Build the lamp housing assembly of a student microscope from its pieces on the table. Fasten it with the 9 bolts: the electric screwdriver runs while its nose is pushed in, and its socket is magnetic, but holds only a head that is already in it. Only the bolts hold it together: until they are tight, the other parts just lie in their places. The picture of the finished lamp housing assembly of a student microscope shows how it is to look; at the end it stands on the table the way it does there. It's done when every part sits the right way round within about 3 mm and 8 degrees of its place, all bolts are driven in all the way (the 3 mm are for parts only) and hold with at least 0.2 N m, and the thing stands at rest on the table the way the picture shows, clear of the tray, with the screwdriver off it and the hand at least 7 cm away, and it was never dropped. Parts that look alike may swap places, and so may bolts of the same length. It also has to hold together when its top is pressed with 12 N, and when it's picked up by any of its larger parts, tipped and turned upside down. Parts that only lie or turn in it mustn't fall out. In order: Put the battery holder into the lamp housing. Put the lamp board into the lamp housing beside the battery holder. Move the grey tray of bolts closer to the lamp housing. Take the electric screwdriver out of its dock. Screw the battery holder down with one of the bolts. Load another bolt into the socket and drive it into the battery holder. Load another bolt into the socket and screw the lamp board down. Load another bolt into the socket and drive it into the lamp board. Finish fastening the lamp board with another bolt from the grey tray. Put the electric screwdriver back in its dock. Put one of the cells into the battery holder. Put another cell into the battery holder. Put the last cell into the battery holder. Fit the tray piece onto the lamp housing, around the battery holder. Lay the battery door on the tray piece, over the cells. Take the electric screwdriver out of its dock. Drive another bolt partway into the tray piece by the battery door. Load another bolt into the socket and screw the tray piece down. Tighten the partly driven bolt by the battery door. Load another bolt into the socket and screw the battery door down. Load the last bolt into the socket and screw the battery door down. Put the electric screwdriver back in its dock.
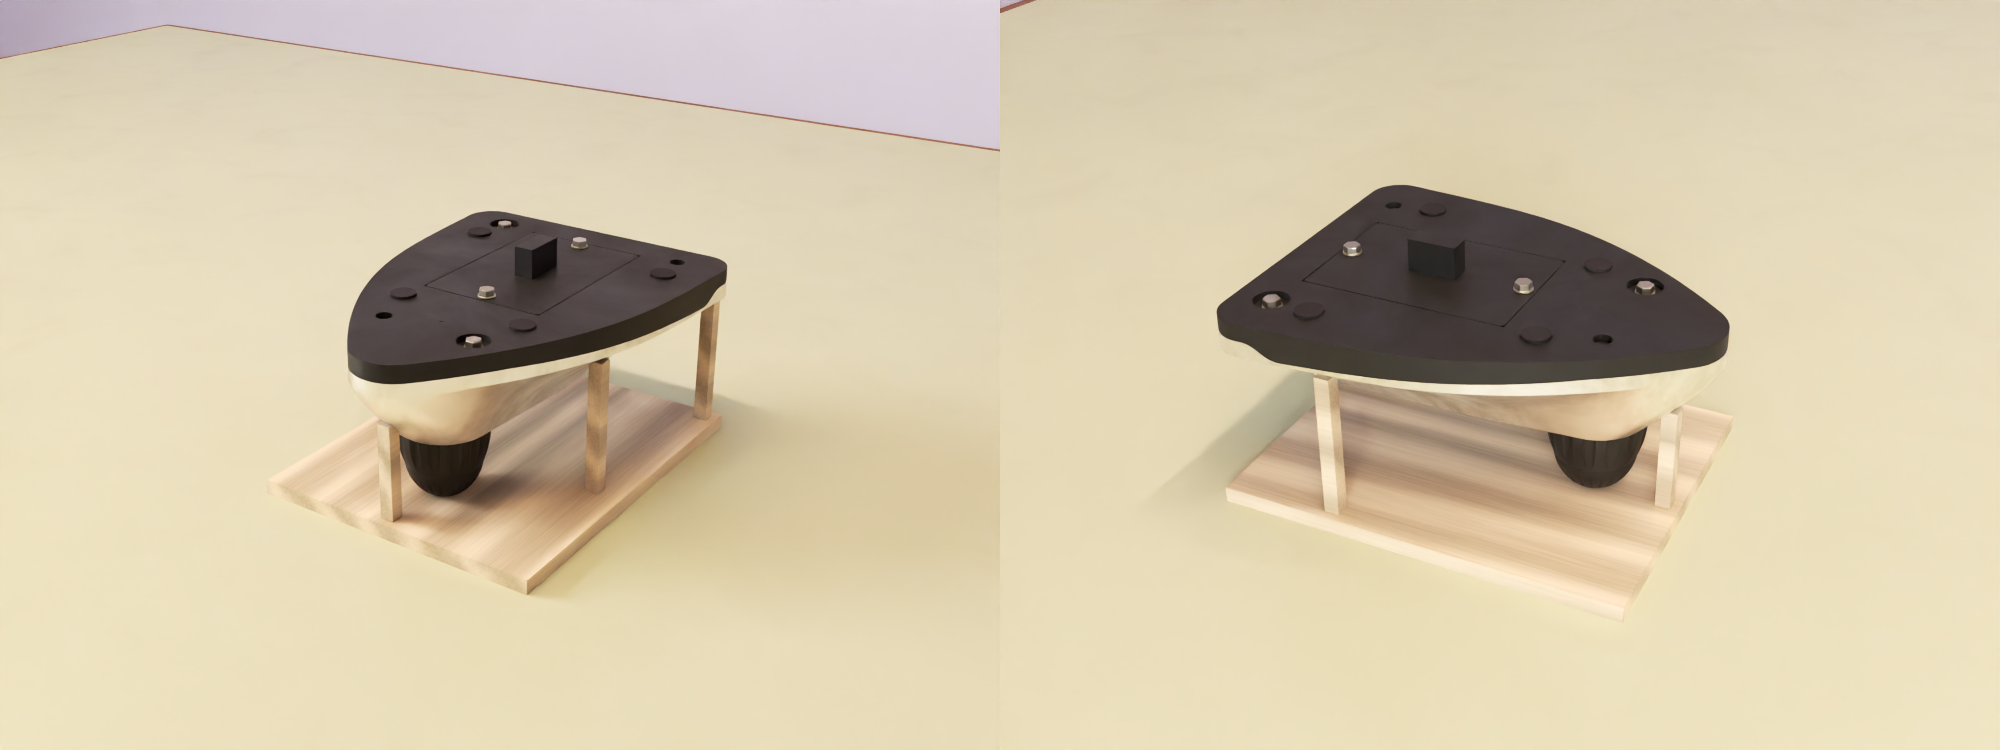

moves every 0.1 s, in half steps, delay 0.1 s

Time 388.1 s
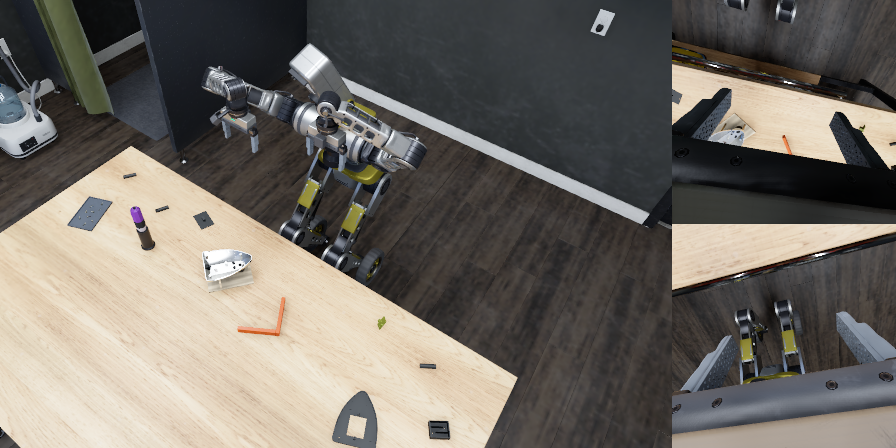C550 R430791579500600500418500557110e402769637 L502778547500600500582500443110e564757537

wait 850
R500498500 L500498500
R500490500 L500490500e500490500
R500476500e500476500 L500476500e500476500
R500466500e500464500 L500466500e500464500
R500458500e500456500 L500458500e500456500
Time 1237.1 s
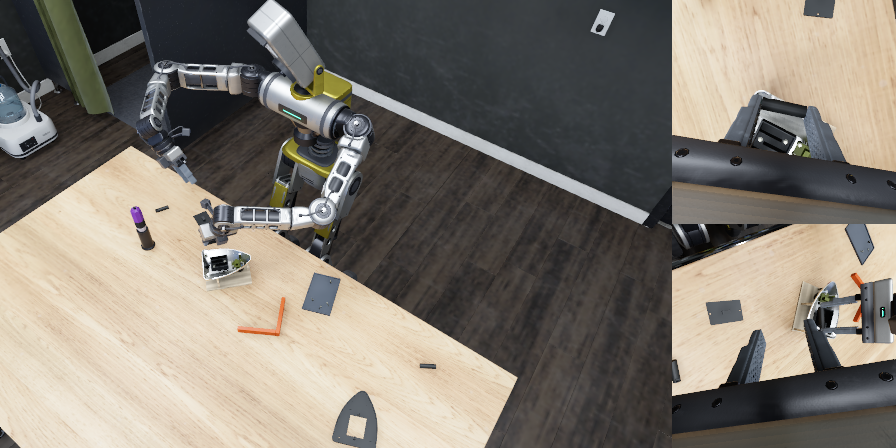C550 R391806546550583474557446438044e362763633 L412836506473593526588513545048e499792504

L521522435463526470500
L518518447471520475500
L512510463479514485500
L507504480488508491500
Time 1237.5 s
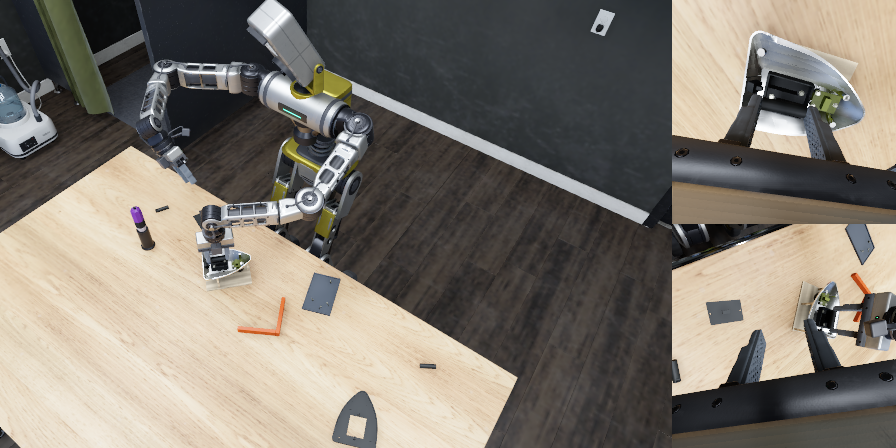C550 R391806546550583474557446438044e362762633 L417841493496600503597503526048e490783506

hold
hold
hold
hold
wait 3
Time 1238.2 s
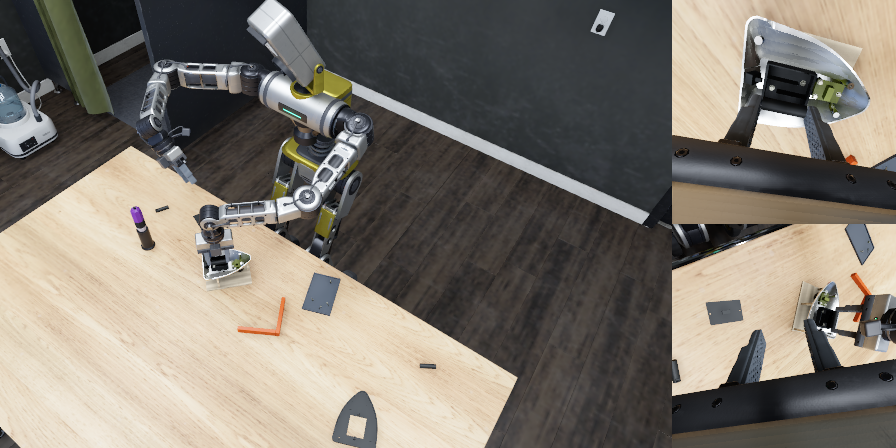C550 R391806546550582474557446438044e362762633 L417841492499600500597501524048e488782506

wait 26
L500502500
L500504500
L502506502500502498500
L502506502
L500506500
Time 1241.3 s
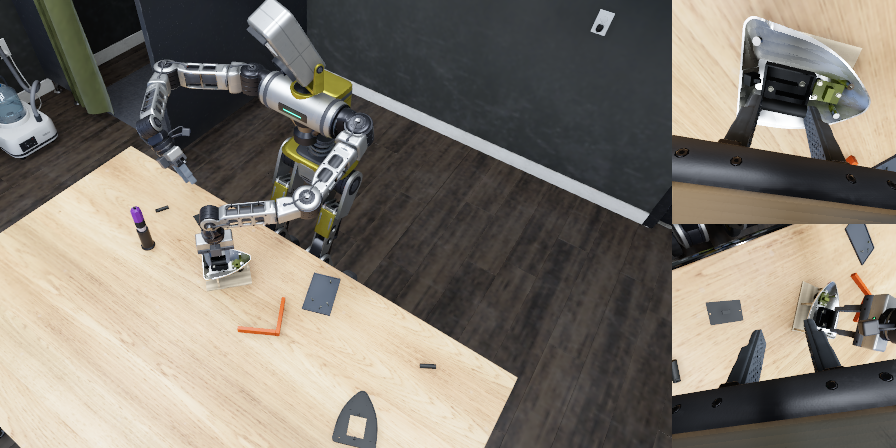C550 R391806546550582474557446438044e362762633 L417842492500600500597500523048e488782507

hold
hold
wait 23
L500502500500500502500
hold
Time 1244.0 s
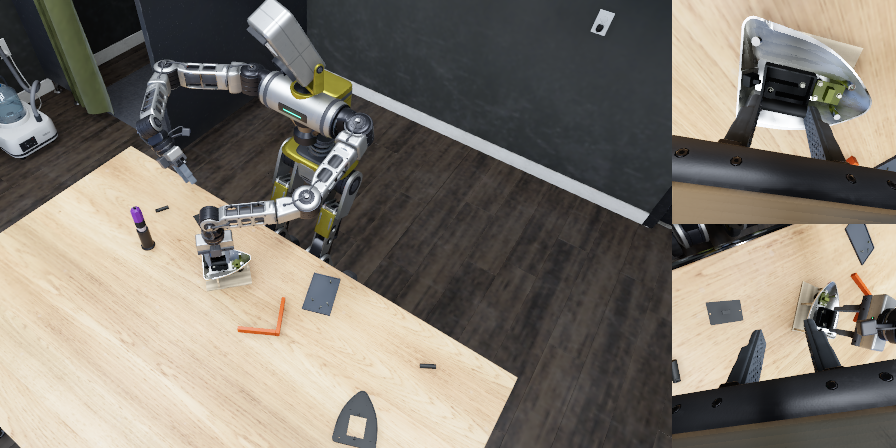C550 R391806546550582474557446438044e362762633 L417843492500600500597500523048e488783507

L500504500
L500504500
L500506500
hold
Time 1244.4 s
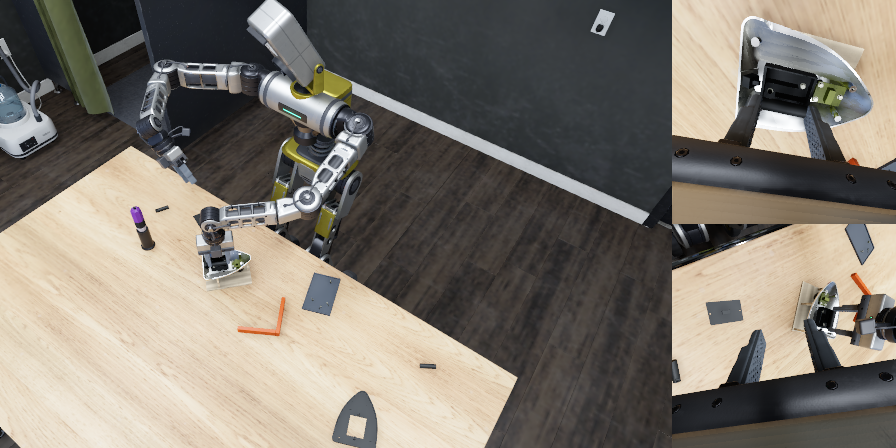C550 R391806546550582474557446438044e362762633 L417844492499600500597501523048e488783507

L500504500502500498500
L500504500502500496500
L500504500
L502504500
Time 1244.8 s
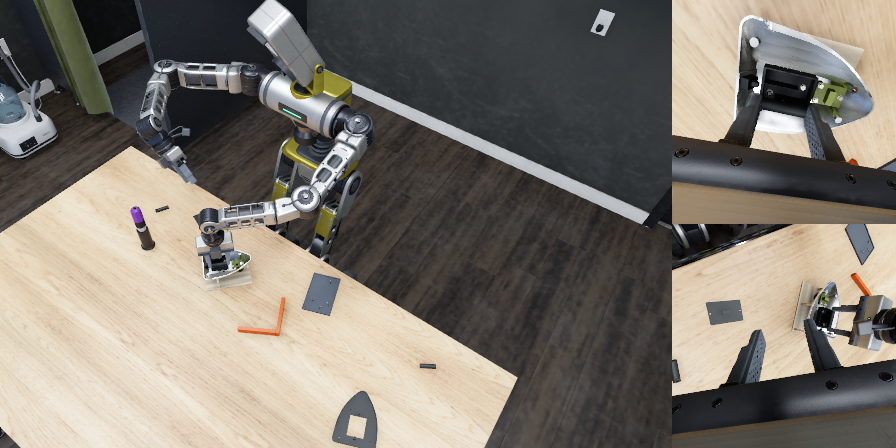C550 R391806546550582474557446438044e362762633 L417845492501600501597499523048e487783508

L500504500
L500504500
L500504500
hold
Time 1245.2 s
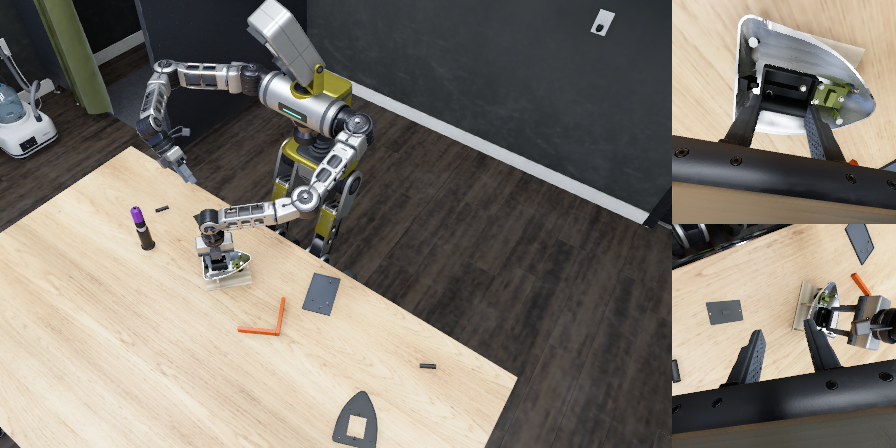C550 R391806546550582474557446438044e362762633 L418846492501600501597499523048e487784508

hold
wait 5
L500500500500500500507
hold
hold
